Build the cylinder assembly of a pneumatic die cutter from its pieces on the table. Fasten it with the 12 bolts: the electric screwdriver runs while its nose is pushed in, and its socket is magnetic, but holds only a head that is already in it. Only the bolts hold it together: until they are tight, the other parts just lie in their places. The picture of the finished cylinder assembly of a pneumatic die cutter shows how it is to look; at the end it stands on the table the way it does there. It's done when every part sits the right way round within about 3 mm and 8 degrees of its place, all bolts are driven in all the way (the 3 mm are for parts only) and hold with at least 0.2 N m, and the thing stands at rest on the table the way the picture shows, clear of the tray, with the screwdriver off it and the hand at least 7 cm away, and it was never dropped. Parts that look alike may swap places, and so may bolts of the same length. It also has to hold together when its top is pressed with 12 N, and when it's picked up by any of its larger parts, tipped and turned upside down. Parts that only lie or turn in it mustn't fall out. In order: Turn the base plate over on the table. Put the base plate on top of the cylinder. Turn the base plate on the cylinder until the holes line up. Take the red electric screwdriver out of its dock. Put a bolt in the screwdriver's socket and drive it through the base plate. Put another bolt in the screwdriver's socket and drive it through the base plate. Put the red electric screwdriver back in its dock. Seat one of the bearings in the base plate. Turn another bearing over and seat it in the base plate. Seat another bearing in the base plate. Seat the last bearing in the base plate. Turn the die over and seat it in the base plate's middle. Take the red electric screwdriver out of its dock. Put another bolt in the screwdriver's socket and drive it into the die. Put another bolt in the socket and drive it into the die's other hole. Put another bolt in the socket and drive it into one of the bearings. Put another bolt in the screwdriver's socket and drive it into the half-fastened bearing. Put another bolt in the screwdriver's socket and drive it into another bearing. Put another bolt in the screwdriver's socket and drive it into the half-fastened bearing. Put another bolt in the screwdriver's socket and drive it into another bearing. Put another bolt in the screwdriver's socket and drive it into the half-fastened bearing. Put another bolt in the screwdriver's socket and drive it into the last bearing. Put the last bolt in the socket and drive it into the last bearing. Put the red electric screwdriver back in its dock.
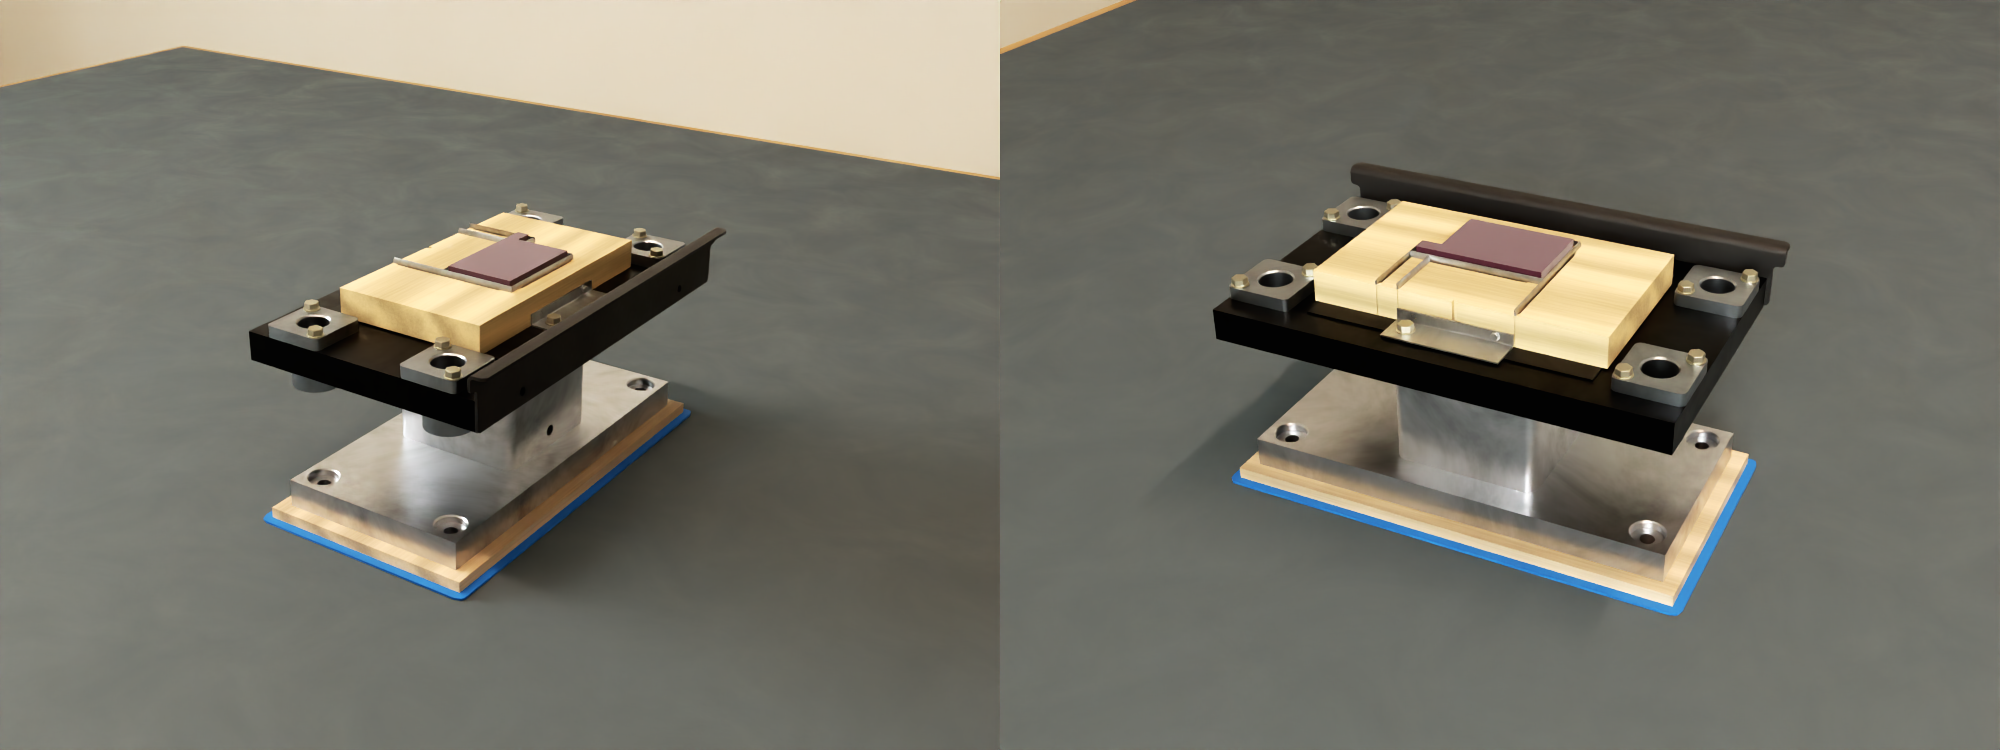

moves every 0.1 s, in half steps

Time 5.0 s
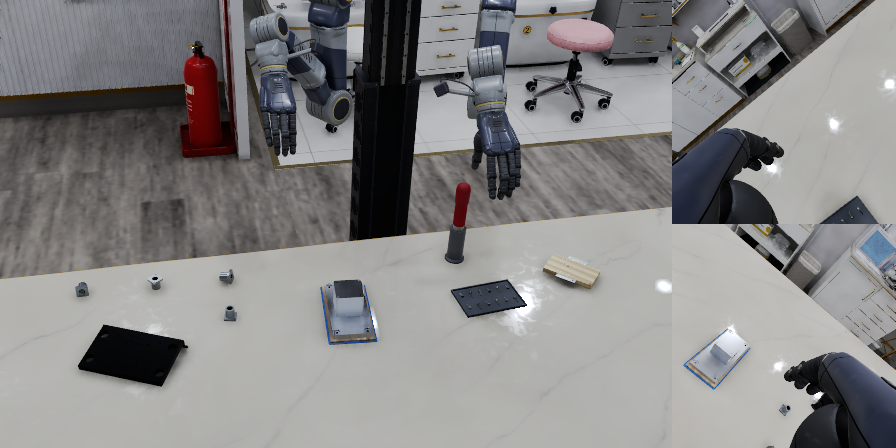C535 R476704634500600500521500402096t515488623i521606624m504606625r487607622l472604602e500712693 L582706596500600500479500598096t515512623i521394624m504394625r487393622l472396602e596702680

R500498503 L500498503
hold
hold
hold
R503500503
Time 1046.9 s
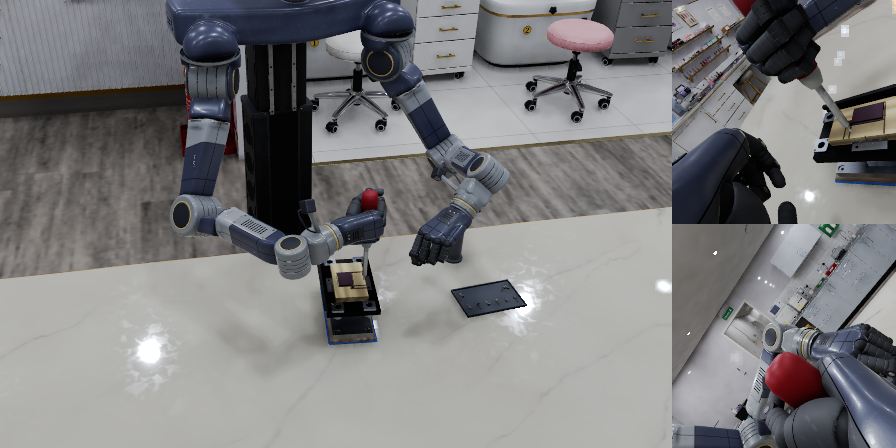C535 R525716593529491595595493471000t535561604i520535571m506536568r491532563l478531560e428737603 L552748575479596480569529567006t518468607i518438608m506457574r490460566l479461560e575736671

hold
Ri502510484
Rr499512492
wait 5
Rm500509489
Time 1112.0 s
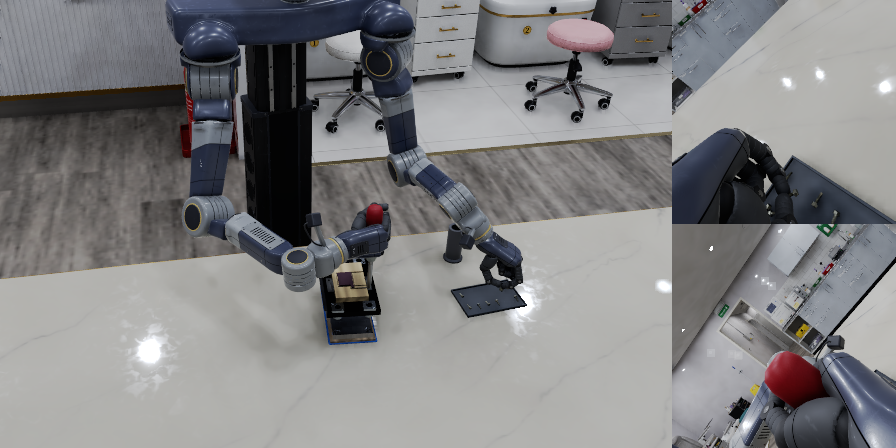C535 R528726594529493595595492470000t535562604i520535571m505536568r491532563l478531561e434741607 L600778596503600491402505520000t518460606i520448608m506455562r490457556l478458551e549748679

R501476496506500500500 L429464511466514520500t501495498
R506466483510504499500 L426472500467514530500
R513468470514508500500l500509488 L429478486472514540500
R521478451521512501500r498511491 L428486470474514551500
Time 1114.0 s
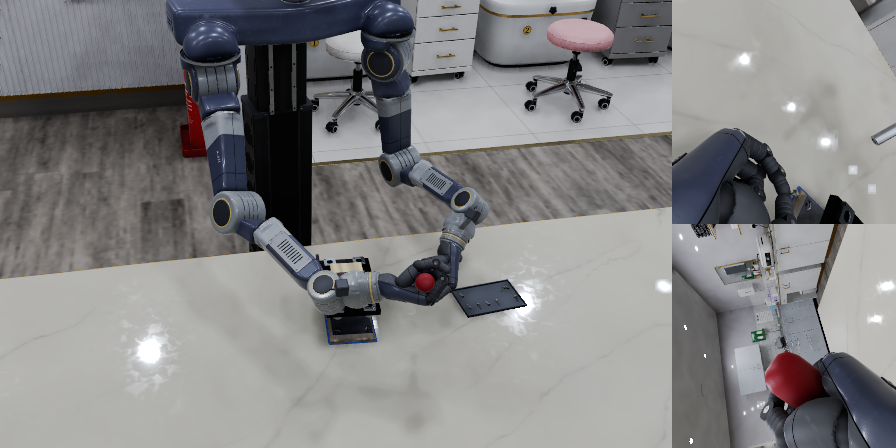C535 R555711532570437534568544442000t535562604i520535571m505536568r491532563l478531560e452727592 L547764574411525462455437563000t518460606i520448608m506455562r490457556l478458551e546748681

hold
hold
Lt502492495i501508494m500501501r500500501l500500501
Lt503487492i502513491m500501502
Lt503484490i503515489m500500501
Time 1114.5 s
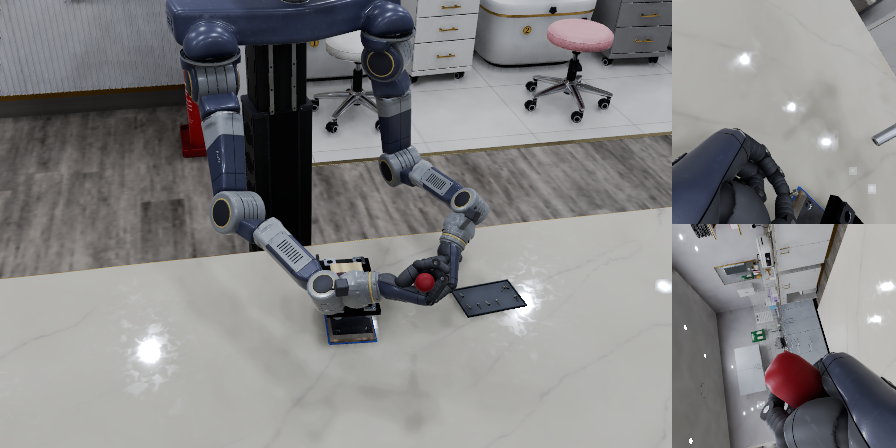C535 R555711532570437534568544442000t535562604i520535571m505536568r491532563l478531560e452727592 L547764574411525462455437563000t518460606i519448608m506455564r490457557l478458552e546748681

hold
Rr500512491 Lm500500499r500500499l500500499
Lm500500499
Rm501509489
hold
hold
Rr499512491
Li504515488
hold
Ri501510484r498512492
hold
hold
Ri502510484m500509488
hold
hold
Ri503510484
hold
hold
hold
Rm500509489
hold
Rr499511491
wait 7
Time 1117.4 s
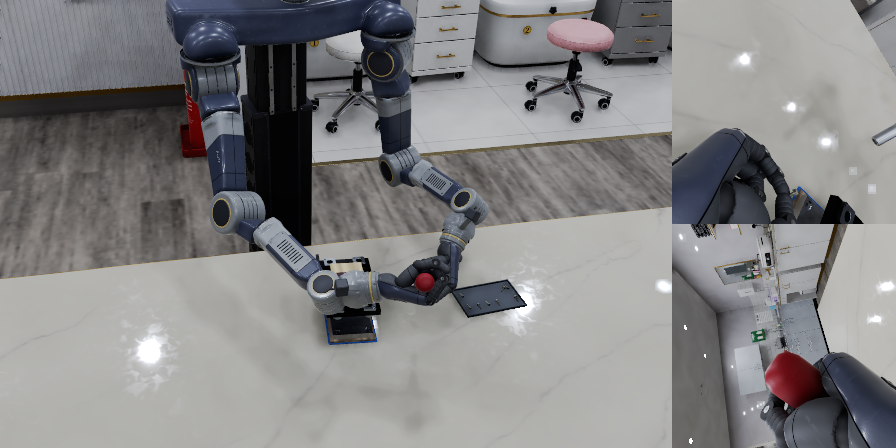C535 R555711532570437534568544442000t535562604i520535571m506536568r491532563l478531560e452727592 L547764574411525462455437563000t518460606i519448608m506455563r490457556l478458551e546748681

R500498506500502503500 L499498501499498499500
R501502510500504506500 L500496500499494496500
R503512517500508511500r499512492 L500494497497490492500
R507522524500512517500 L499492493497484486500
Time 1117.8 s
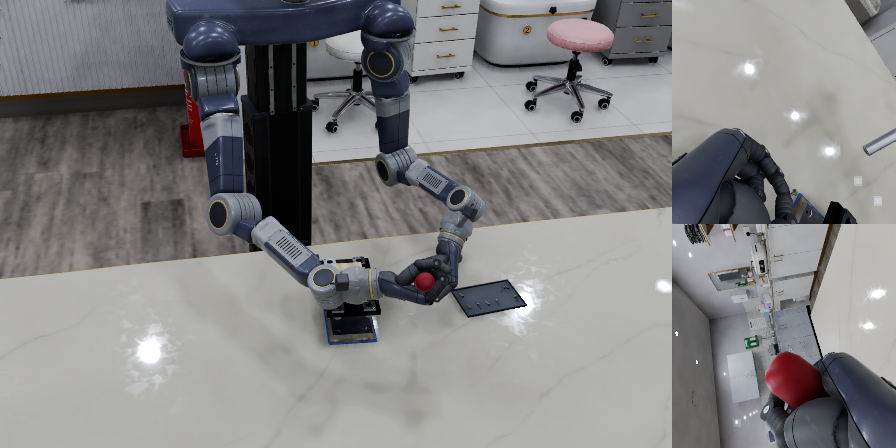C535 R556713534575441531563548439000t535562604i520535571m506536568r491532563l478531560e450729593 L548764573415529456448440561000t518460606i519448608m506455563r490457556l478458551e544749682

R507528530500516520500 L496492493497482486500
R508528531500516520500 L497492494497482486500
R507526530499512516500m499509488 L500494494496484487500
R506524525499508510500 L500494494497490492500
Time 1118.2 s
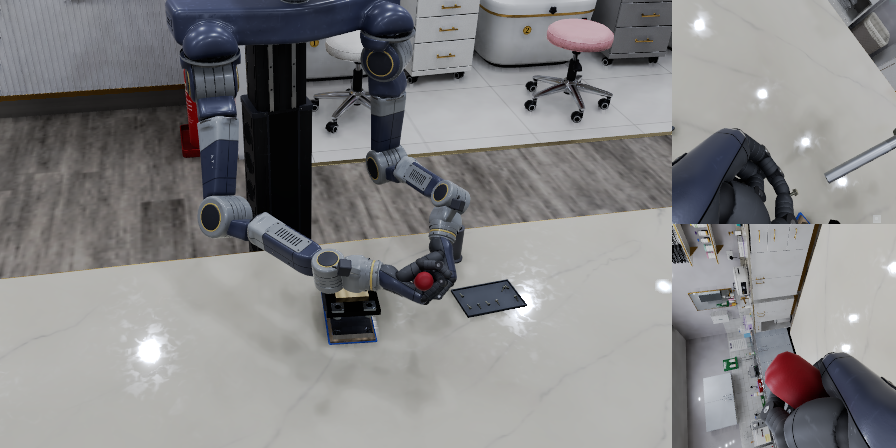C535 R559720540584451523550555433000t535562604i520535571m505536568r491532563l478531560e444734598 L548763571424536446436447555000t518460606i519448608m506455563r490457556l478458551e538749684

R501518518500506506500 L500496497499494496500
R501508513
R501500507500500503500
Rm500509489
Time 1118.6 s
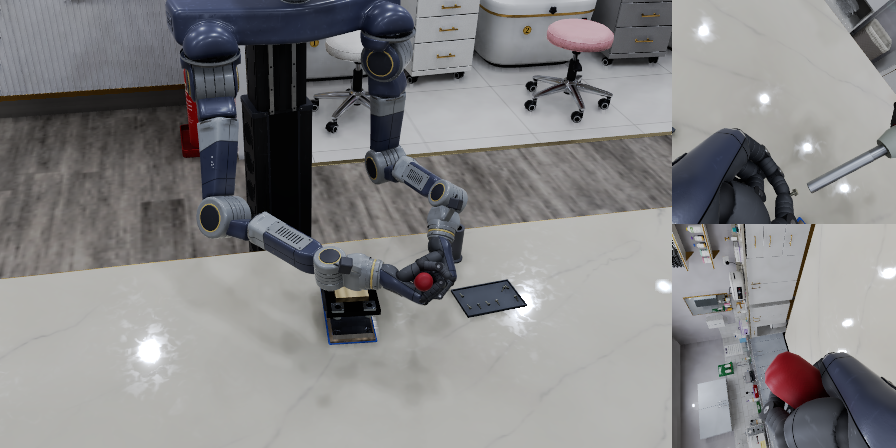C535 R559722542586453521548556432000t535562604i520535571m505536568r491532563l478531560e443736600 L548763570425537444434448554000t518460606i519448608m506455563r490457556l478458551e537749684

hold
hold
Ri501510483m501509488
hold
hold
hold
hold
Ri503510484
hold
hold
hold
Rm500509489
hold
hold
Rr499511491
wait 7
Rr499512492
hold
hold
hold
hold
hold
hold
L499498501
L497496500500502500500
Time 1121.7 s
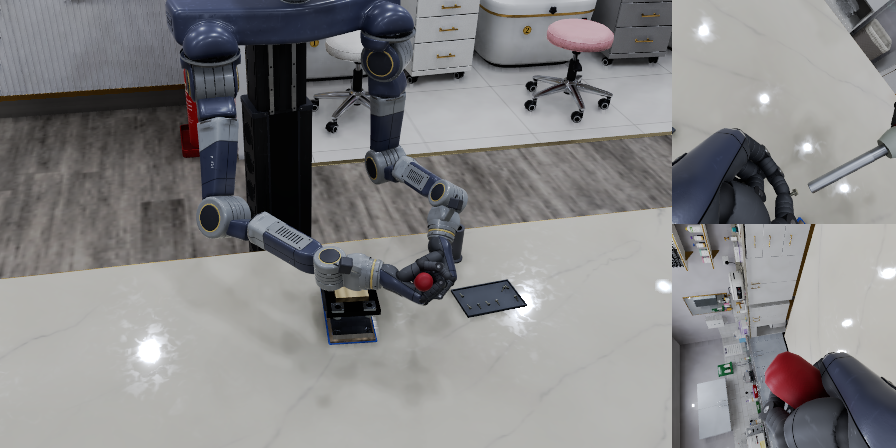C535 R559722542586453521548556432000t535562604i520535571m506536568r491532563l478531560e443736600 L548763570425537444434448554000t518460606i519448608m506455563r490457556l478458551e537749684

L497494497500504503500
L496492496501506507500
L497488494500508508500
L497490494500506506500
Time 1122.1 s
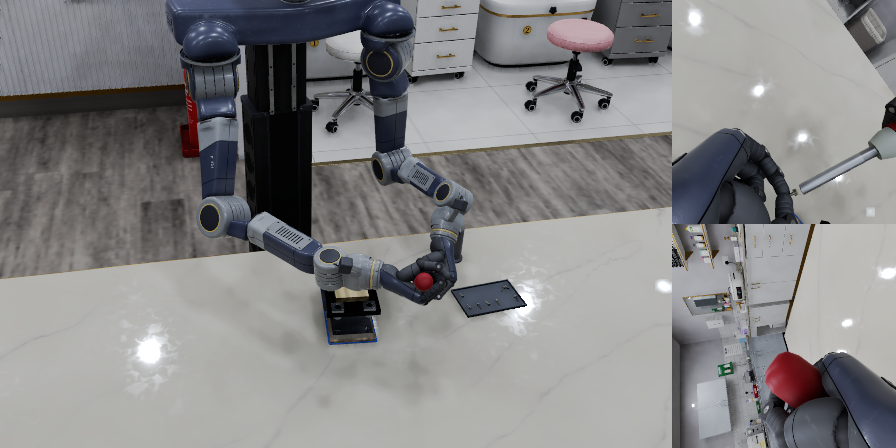C535 R559722542586453521548556432000t535562604i520535571m506536568r491532563l478531560e443736600 L548761569421533448439444557000t518460606i519448608m506455563r490457556l478458551e542749682

L497492497500504503500
L496494499
L499494499
hold
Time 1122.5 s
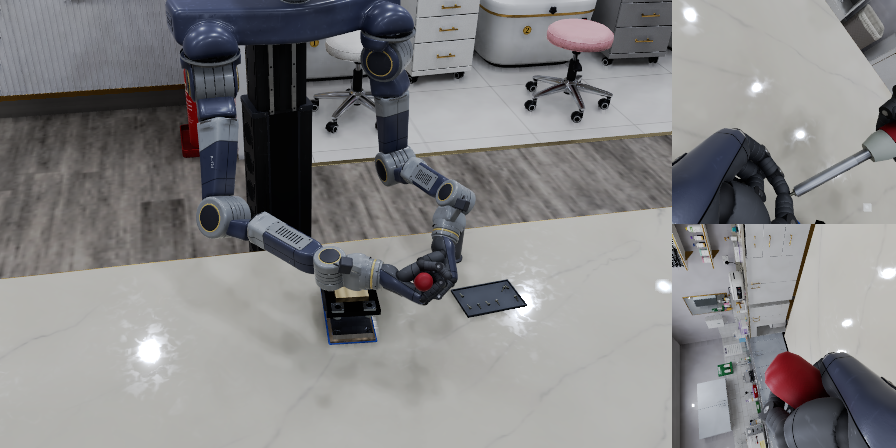C535 R559722542586453522548556432000t535562604i520535571m506536568r491532563l478531560e443736600 L547760568420533449440444557000t518460606i519448608m506455563r490457556l478458551e544749681

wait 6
Ri501510484
hold
hold
Ri502510484
L499498501
Rm499509489r498511491
Ri503510484
hold
Rm500509489
hold
Rr499512492
hold
hold
hold
Rm501509489
hold
hold
hold
hold
Rr499512492
hold
hold
hold
hold
hold
Rm500509489
hold
hold
Ri502510485
hold
Lt502485489
Rr499511491
Ri502510484
Lt502485490
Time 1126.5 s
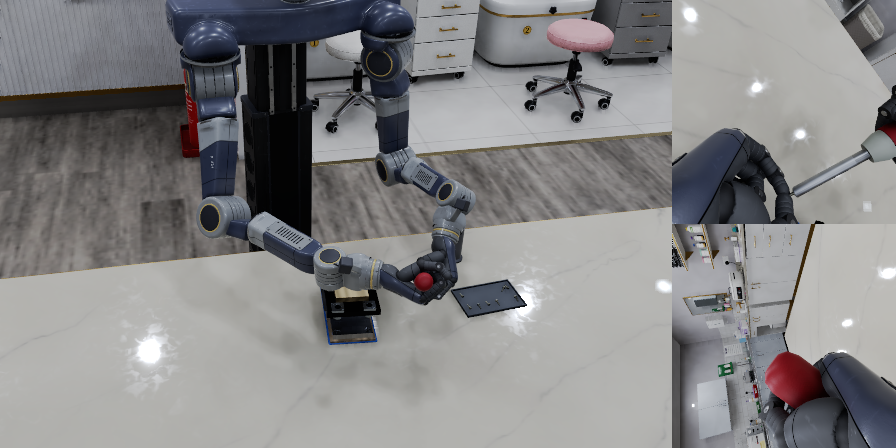C535 R559722542586453521548556432000t535562604i520535571m506536568r491532563l478531560e443736600 L547760568420533449440444557000t518460606i519448608m506455563r490457556l478458551e544749681

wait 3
Lt501492495i502508494
Lt500500499i500501500
Lt500502500i500499500
Lt500503500i500497500
Lt500504500i499495500
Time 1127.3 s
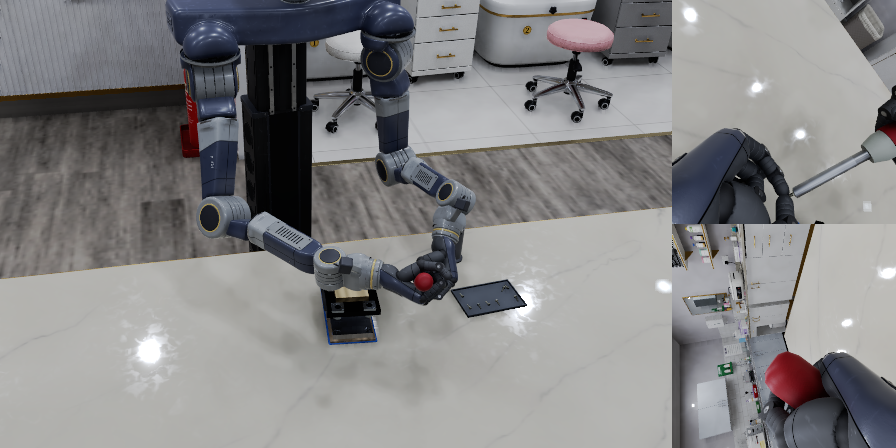C535 R559722542586453521548556432000t535562604i520535571m506536568r491532563l478531560e443736600 L548760568420533449440444557000t518462606i519446608m506455563r490457556l478458551e544749681

Lt500507500i499491500m500501503r500501502l501501502
Lt500505500m500501506r500501504l500501503
Lr500503505l501502506
Lm500500506r500501506l500501504
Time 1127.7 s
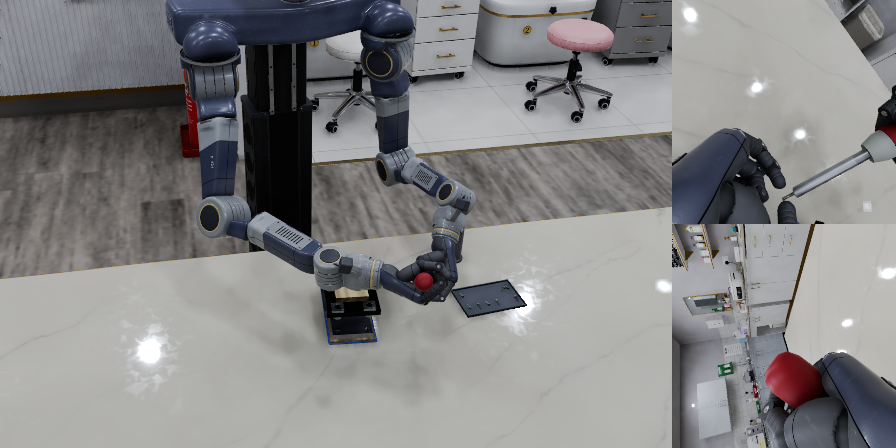C535 R559722542586453521548556432000t535562604i520535571m506536568r491532563l478531560e443736600 L547760568420533449440444557005t518468606i518438608m506456568r490459561l478460555e544749681

Lm500500506l500500503
Lr500499503l500500502
Lr500500502
R497496500r500512492
R497492500e497494492 Lm500500501r500501501l501500501
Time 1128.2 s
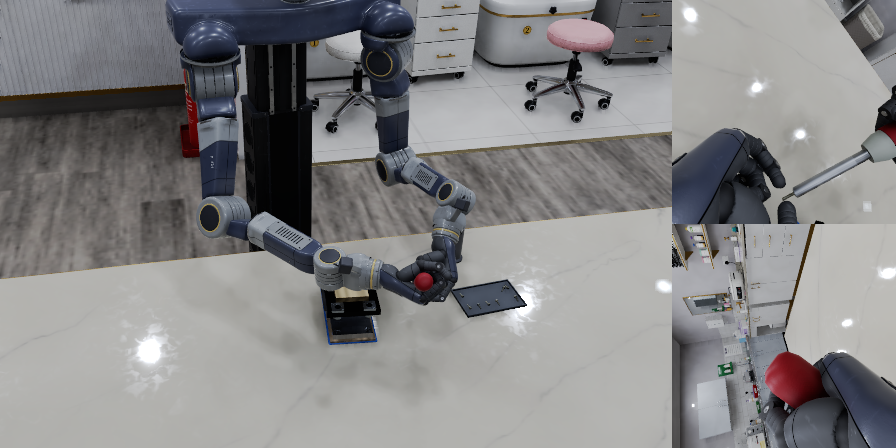C535 R559722542586453521548556432000t535562604i520535571m506536568r491532563l478531560e443736600 L548760568420533449440444557006t518468606i518438608m506456574r490459565l478460558e544749681

R496488499i501510484 L499500504r500501501
R493482496497498500500 L499502507r500500501
R483478506490496501500r499512492 L500504508499502499500l500501501
R470474521483492503500 L500504511496506496500
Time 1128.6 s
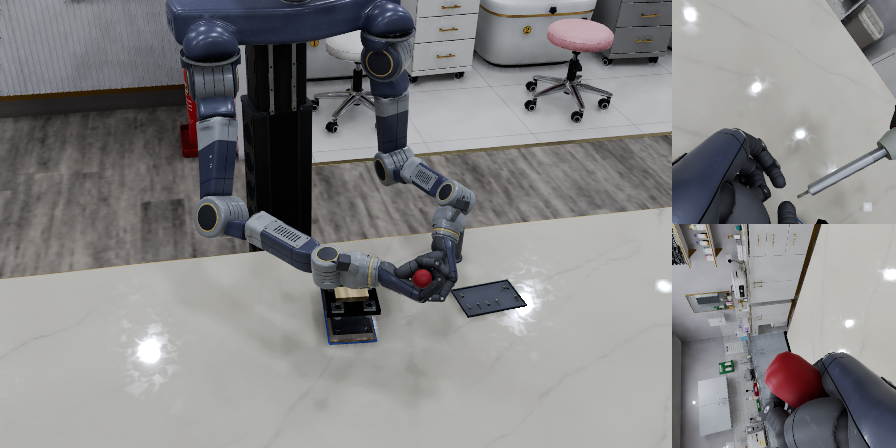C535 R557719541585454524549554431000t535562604i519536571m506536568r491532563l478531560e442735599 L548760569420533450441444558006t518468606i518438608m506456574r490460566l479460559e543749682

R456472541479488504500t499503498e458506503 L496502513492512489500
R446468556475486503500i503510484 L491498514489520480500
R440468568470484504500r498511491e448512521 L489494514483528475500
R439468572467482504500m499509488 L490490513479534470500
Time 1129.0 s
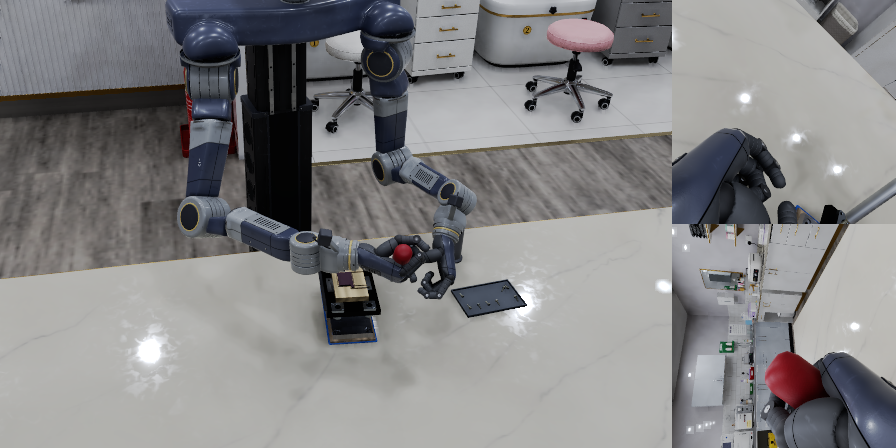C535 R547714553583462540554542427000t535562603i519536571m506536568r491532563l478531560e431738602 L546760572418539458443458571006t518468606i518438608m506456574r490460566l479461560e542749683

R436474572467478501500 L490488513479536467500
R435482576469474497500e466514534 L489484511479538465500
R435490576470470493500 L489484511477540463500
R436494575472466491500 L489484511475540463500
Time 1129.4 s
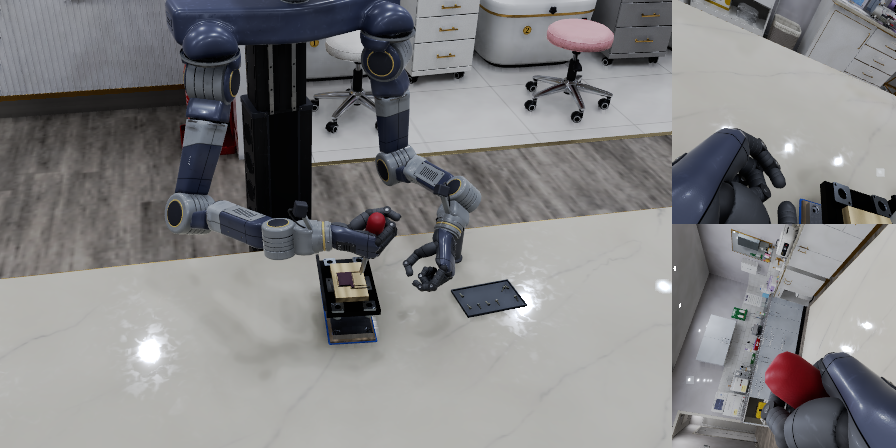C535 R532710570574472561567525430000t535562603i520535571m505536568r491532563l478531560e423741610 L544758575421555474459484590006t518468606i518438608m506456574r490460566l479461560e545748682

R438500573473462487500m500509489 L486486514476540465500
R439502572475458486500 L486484514476540465500
R439502569475458486500e490498499 L486484514476540465500
R440498568477460486500m501509488 L484484513476540465500
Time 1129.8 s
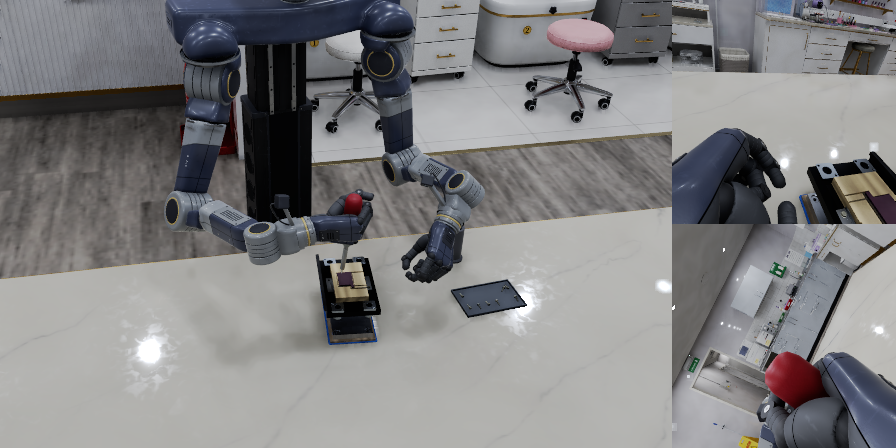C535 R519711586551480584586506449000t535562603i520535571m505536568r491532563l478531560e422742614 L542756578432571485487509599006t518468606i518438608m506456574r490460566l479461560e549748681

R443502562479466487500r499512492 L483486514476540465500
R450508555482470490500 L483486517477540463500e527492496
R463516540487478493500 L484484516476538465500
R480526523493486496500 L486486514477536466500
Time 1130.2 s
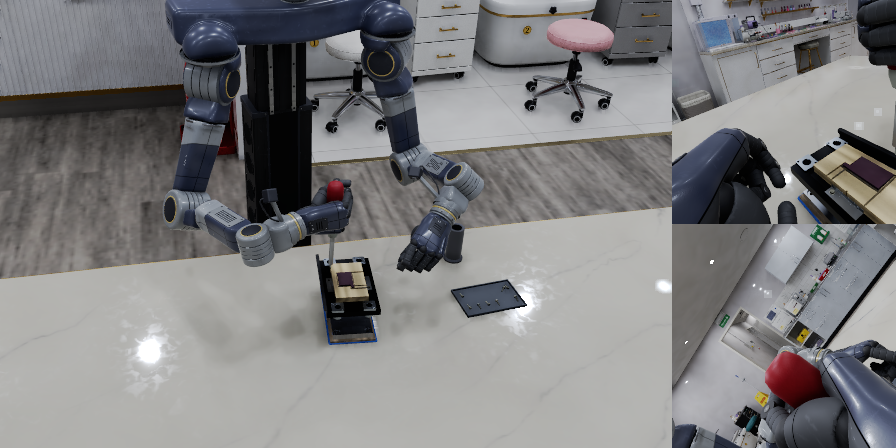C535 R508713597532488594594494467000t535562603i520536571m506536568r491532563l478531560e421743617 L539753581450586488521526594006t518468606i518438608m507456574r490460566l479461560e554746680

R490526510 L484488513479536467500
R494518506 L484486516477538466500
R497510503497498500500 L486486517479538467500
L486490517480534469500
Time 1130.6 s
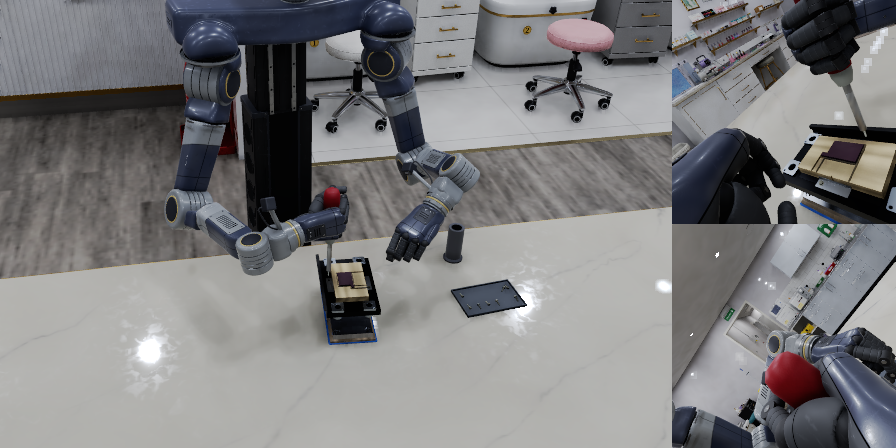C535 R506718598529489595595493470000t535562603i520536571m506536568r491532563l478531560e421744618 L537751584469594485554531579006t518468606i518438608m507456574r490460566l479461560e557745678

R500498503497500500500 L490492513484526476500
L493494510490518484500
L496496507494510492500
Ri502510483
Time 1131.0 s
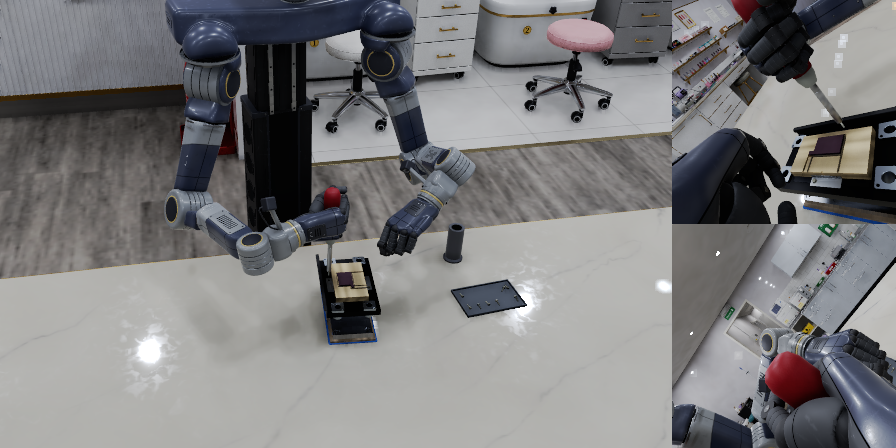C535 R506718598529489595595493470000t535562603i520536571m506536568r491532563l478531560e421744618 L536750585479596480568529567006t518468606i518438608m506456574r490460566l479461560e559745678

hold
L500500500500500500500
Rm500509489
L500498503
R499498501499500499500
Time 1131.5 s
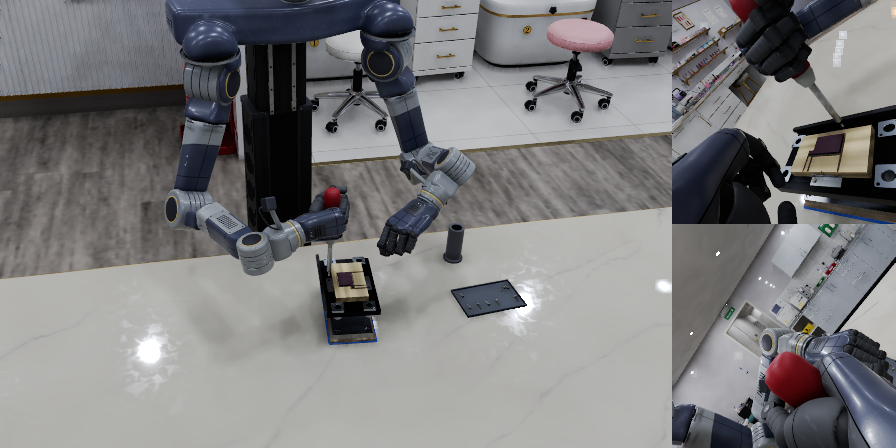C535 R506718598529489595595493470000t535562603i520535571m505536568r491532563l478531560e421744618 L536750585479596480569529567006t518468606i518438608m506456574r490460566l479461560e559744678

hold
hold
hold
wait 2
Rl501509488
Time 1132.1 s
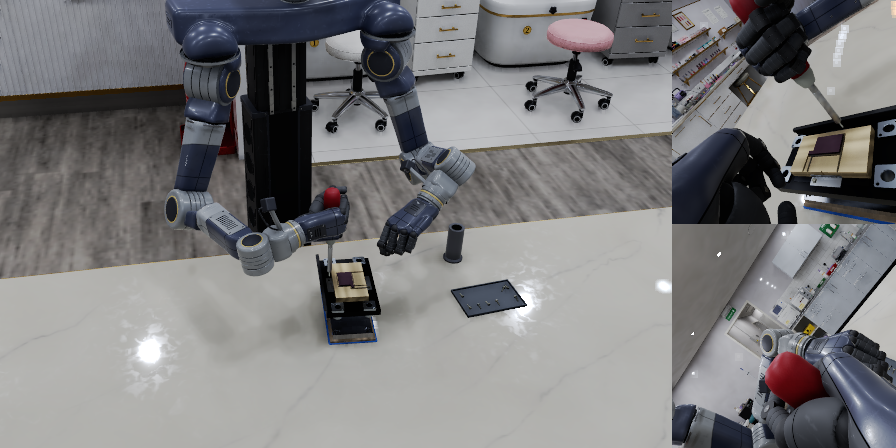C535 R506718598529489595595492470000t535562603i520535571m505536568r491532563l478531560e421744618 L536750585479596480569529567006t518468606i518438608m506456574r490460566l479461560e559745678

hold
hold
hold
hold
hold
Rl500509488
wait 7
Ri501510483
hold
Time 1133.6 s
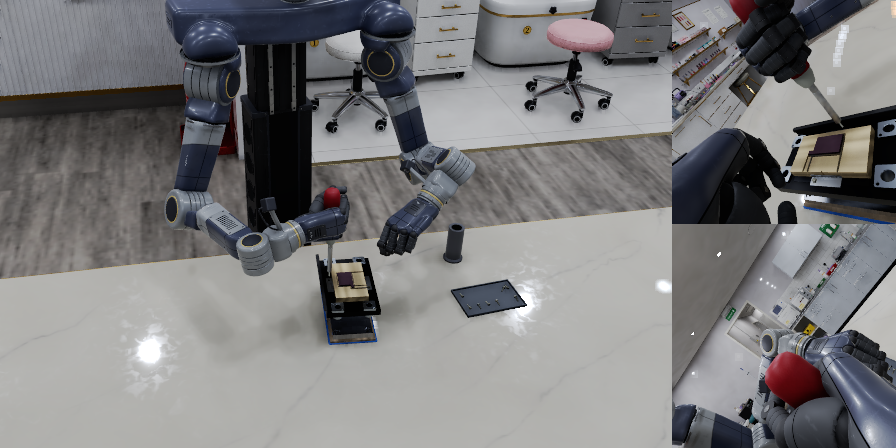C535 R506718598529489595595492470000t535562603i519535571m505536568r491532563l478531560e421744618 L536750585479596480569529567006t518468606i518438608m506456574r490460566l479461560e559745678

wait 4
Ri503510483r499511491
hold
hold
hold
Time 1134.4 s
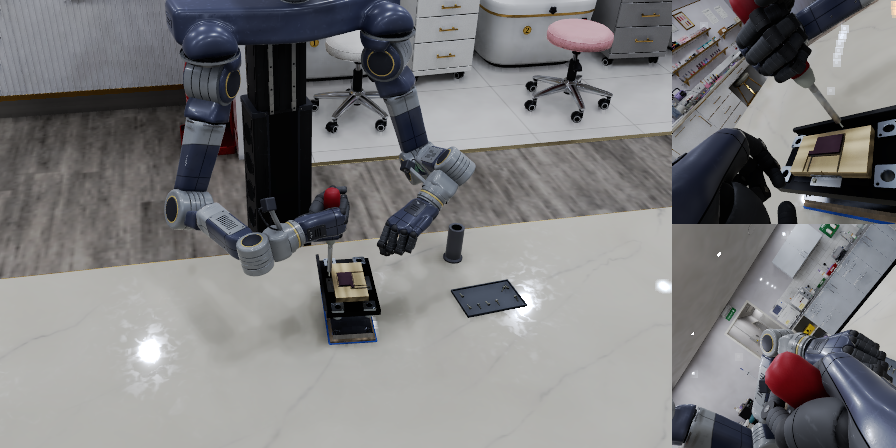C535 R506718598529489595595492470000t535562603i520535571m505536568r491532563l478531560e421744618 L536750585479596480569529567006t518468606i518438608m506456574r490460566l479461560e559745678

Rl500509489
Rr499512492
hold
hold
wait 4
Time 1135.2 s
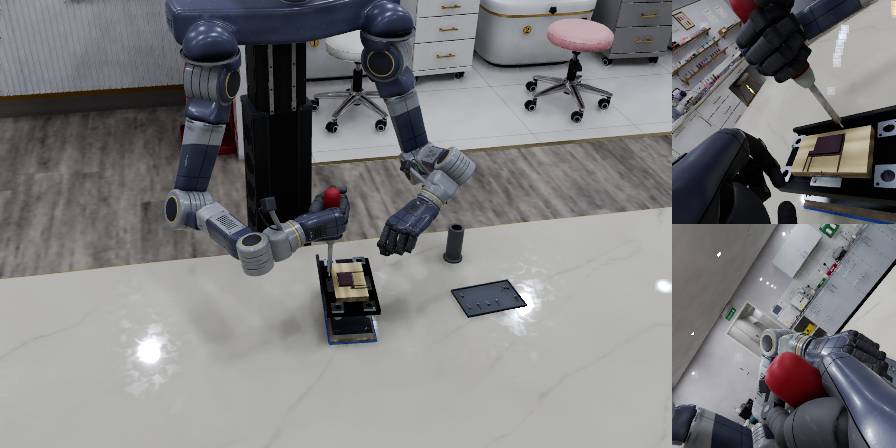C535 R506718598529489595595492470000t535562603i520535571m505536568r491532563l478531560e421744618 L536750585479596480569529567006t518468606i518438608m506456574r490460566l479461560e559745678

hold
hold
Ri502510484
Rm501509489
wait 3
Rl501509489
hold
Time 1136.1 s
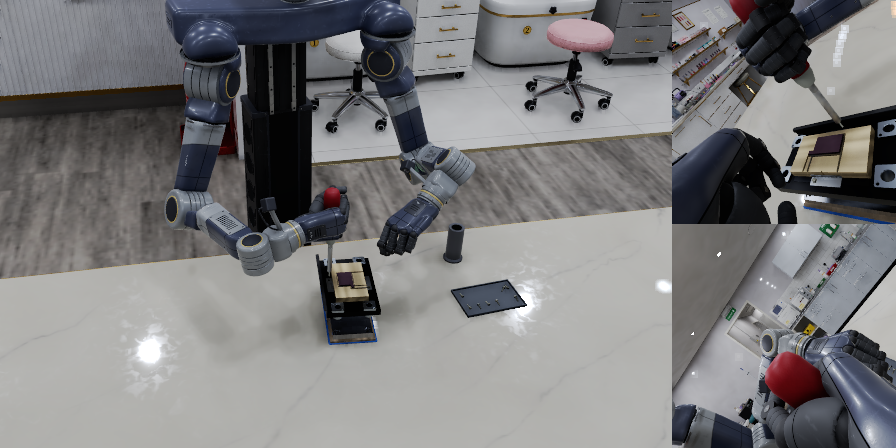C535 R506718598529489595595492470000t535562603i520535571m506536568r491532563l478531560e421744618 L536750585479596480569529567006t518468606i518438608m506456574r490460566l479461560e559745678

hold
hold
Rm500509489
hold
Rl500509489
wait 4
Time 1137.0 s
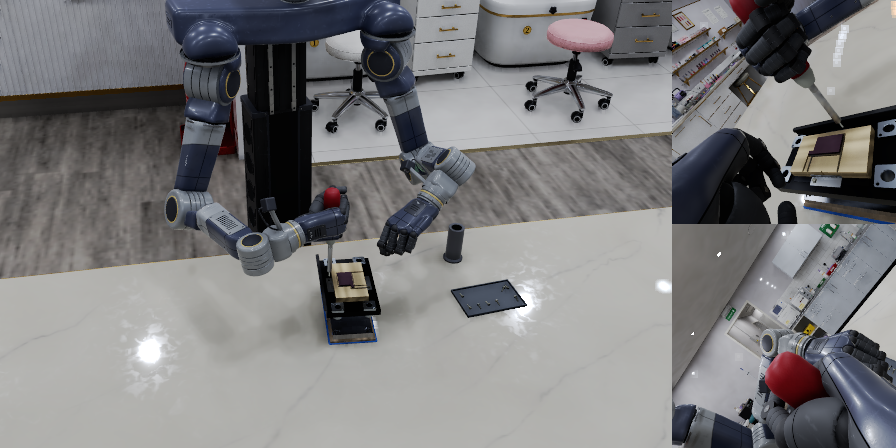C535 R506718598529489595595492470000t535562603i520535571m506536568r491532563l478531560e421744618 L536750585479596480569529567006t518468606i518438608m506456574r490460566l479461560e559745678

hold
hold
hold
hold
hold
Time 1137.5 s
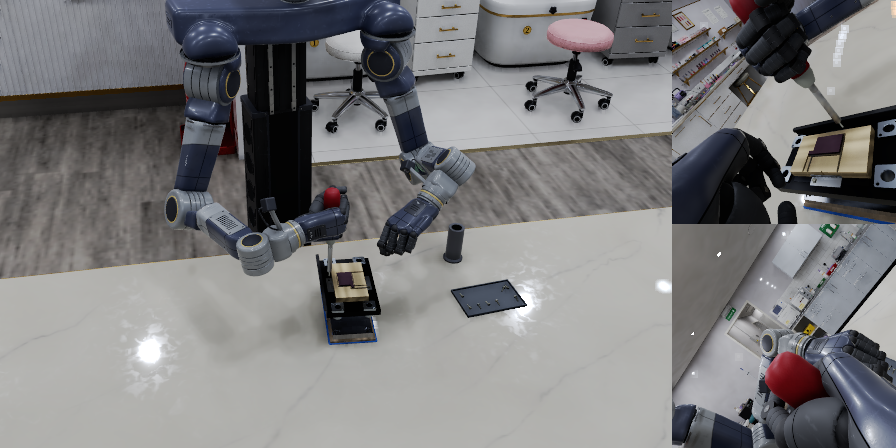C535 R506718598529489595595492470000t535562603i520535571m506536568r491532563l478531560e421744618 L536750585479596480569529567006t518468606i518438608m506456574r490460566l479461560e559745678

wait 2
Rm500509489
R499500504
R499504504e494498497
R500506506
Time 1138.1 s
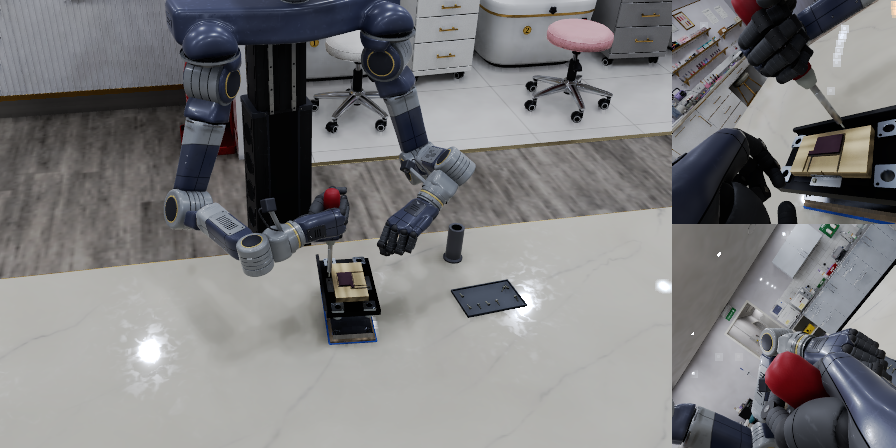C535 R506719599529489595595492470000t535562603i520535571m505536568r491532563l478531560e421744618 L536750585479596480569529567006t518468606i518438608m506456574r490460566l479461560e559745678

R499508504r498512492
R499510504
R497508503
R499506501
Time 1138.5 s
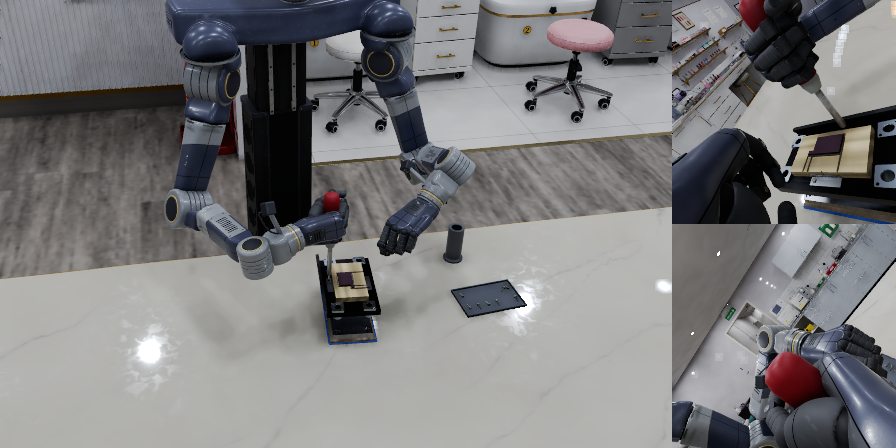C535 R506721599529489595595492470000t535562603i520535571m505536568r490532563l478531560e421744619 L536750585479596480569529567006t518468606i518438608m506456574r490460566l479461560e559745678

R499504501497500500500
hold
R501504501
hold
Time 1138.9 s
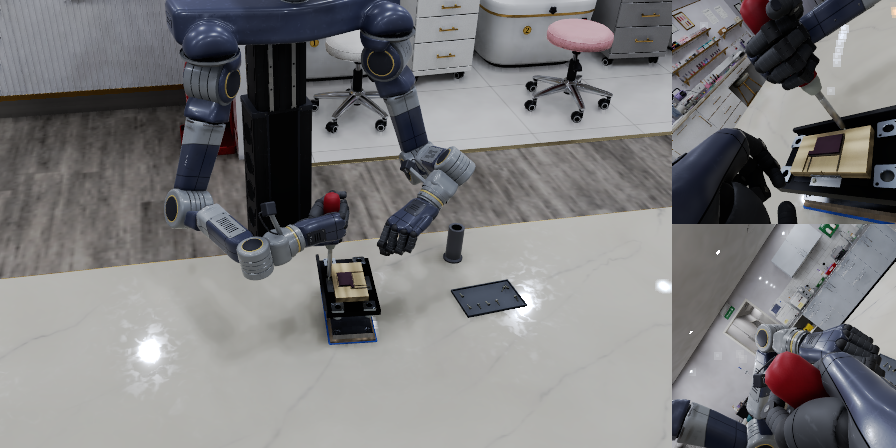C535 R506722599529490595595492470000t535562603i520535571m505536568r490532563l478531560e421744619 L536750585479596480569529567006t518468606i518438608m506456574r490460566l479461560e559745678

R500500503r499512492
R497498506
hold
R496498504
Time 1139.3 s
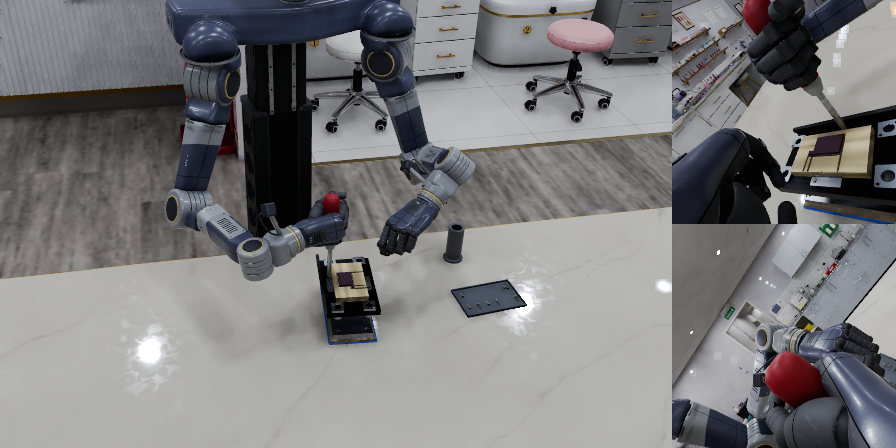C535 R506722599529490595595492470000t535562603i520535571m505536568r491532563l478531560e421744620 L536750585479596480569529567006t518468606i518438608m506456574r490460566l479461560e559745678

hold
hold
R500498500
hold
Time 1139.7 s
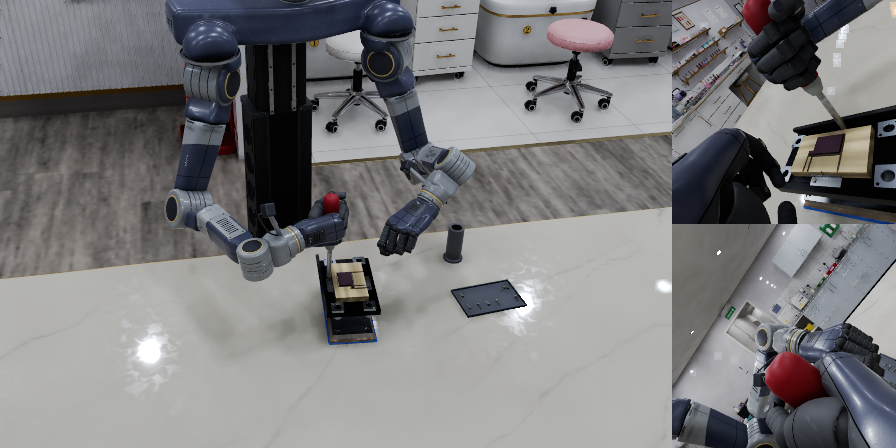C535 R506722599529490595595492470000t535562603i520535571m505536568r491532563l478531560e421744619 L536750585479596480569529567006t518468606i518438608m506456574r490460566l479461560e559745678

hold
R500498503
R500500503r499511491
R499500504
R499500504
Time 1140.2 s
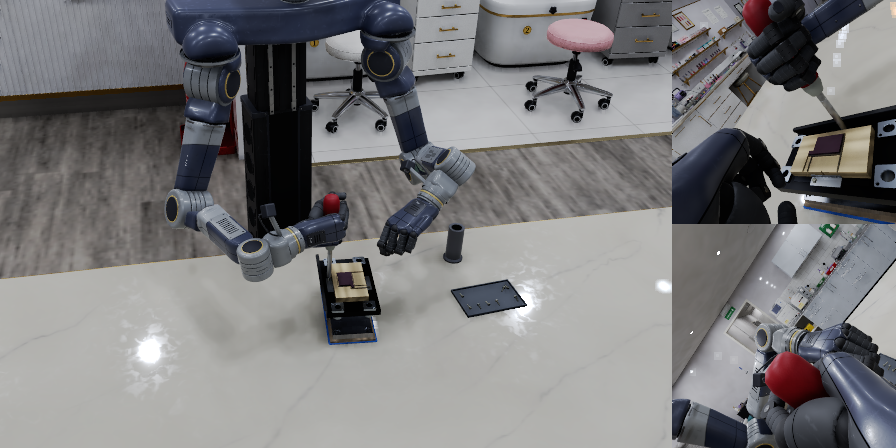C535 R506722599529490595595492470000t535562603i520535571m505536568r491532563l478531560e421744620 L536750585479596480569529567006t518468606i518438608m506456574r490460566l479461560e559745678

hold
hold
hold
hold
hold
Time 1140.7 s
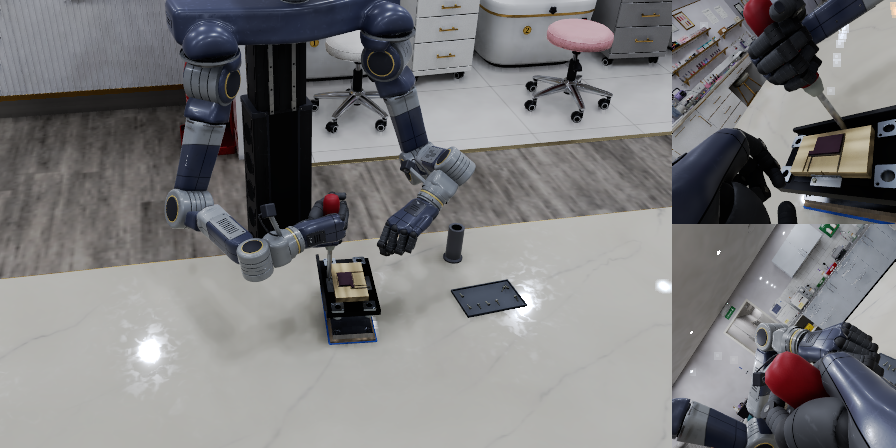C535 R506723599529490595595492470000t535562603i520535571m505536568r491532563l478531560e421744620 L536750585479596480569529567006t518468606i518438608m506456574r490460566l479461560e559745678

hold
hold
R500498503501500501500r500512492
hold
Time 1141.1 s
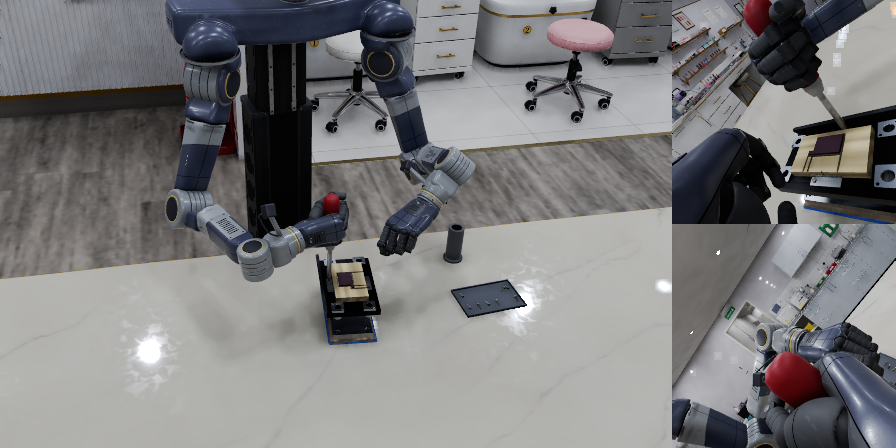C535 R506723599529490595595492470000t535562603i520535571m505536568r491532563l478531560e421744620 L536750585479596480569529567006t518468606i518438608m506456574r490460566l479461560e559745678

hold
hold
Rr499512492
hold
hold
Rm500509488
hold
Rr498511492
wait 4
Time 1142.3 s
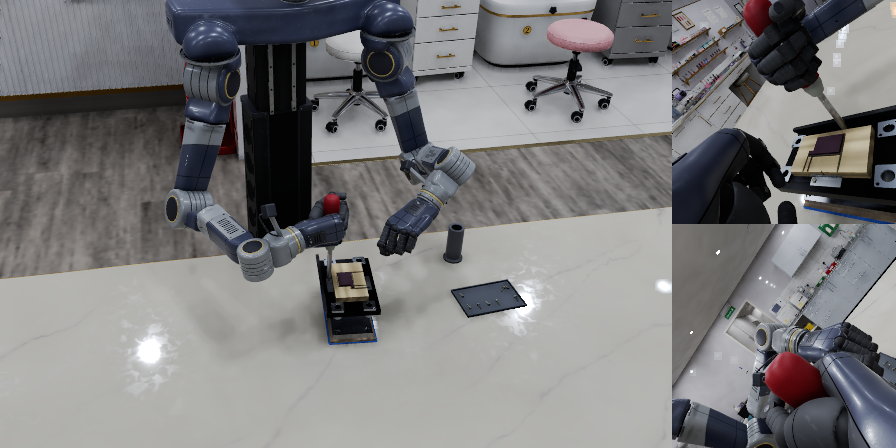C535 R506723599529490595595492470000t535562603i520535571m505536568r491532563l478531560e421744620 L536750585479596480569529567006t518468606i518438608m506456574r490460566l479461560e559745678

hold
hold
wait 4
Rl500509490
hold
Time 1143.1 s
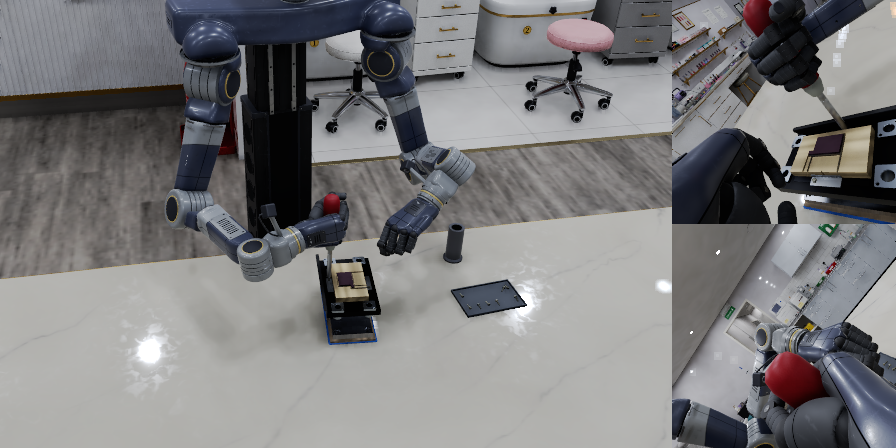C535 R506723599529490595595492470000t535562603i520535571m505536568r491532563l478531560e421744620 L536750585479596480569529567006t518468606i518438608m506456574r490460566l479461560e559745678

hold
hold
Rl500509489
hold
Rr499511491
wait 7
Rr500512492
Rm501509489
hold
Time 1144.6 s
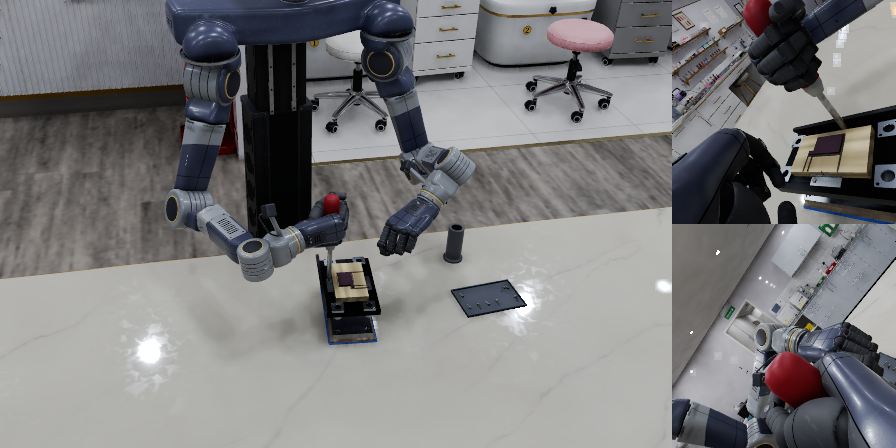C535 R506723599529490595595492470000t535562603i520535571m506536568r491532563l478531560e421744620 L536750585479596480569529567006t518468606i518438608m506456574r490460566l479461560e559745678

hold
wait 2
Rl500509488
Rr498511492
hold
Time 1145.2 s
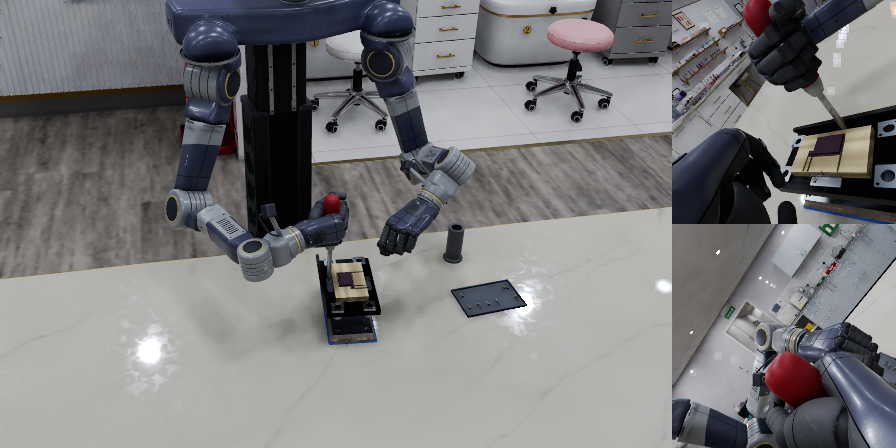C535 R506723599529490595595492470000t535562603i520535571m506536568r491532563l478531560e421744620 L536750585479596480569529567006t518468606i518438608m506456574r490460566l479461560e559745678

hold
hold
hold
hold
Rm500509488
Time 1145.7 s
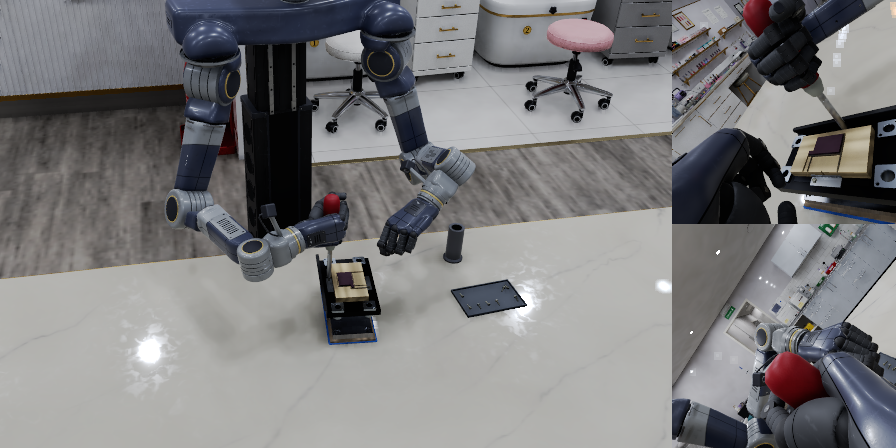C535 R506723599529490595595492470000t535562603i520535571m506536568r491532563l478531560e421744620 L536750585479596480569529567006t518468606i518438608m506456574r490460566l479461560e559745678

hold
hold
hold
Rl501509489
